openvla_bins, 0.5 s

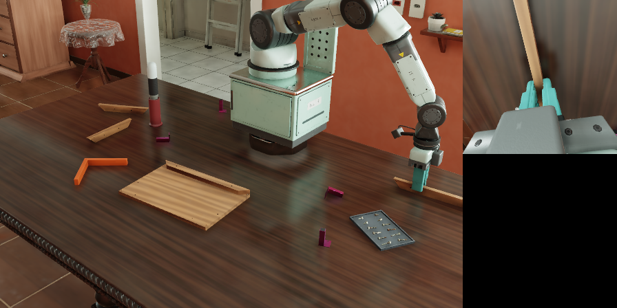R 524 86 1560, 1 89 46, -60 37 -71, 13. Camera 815, 0 -89 -46

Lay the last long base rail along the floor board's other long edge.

126 129 126 153 135 113 24
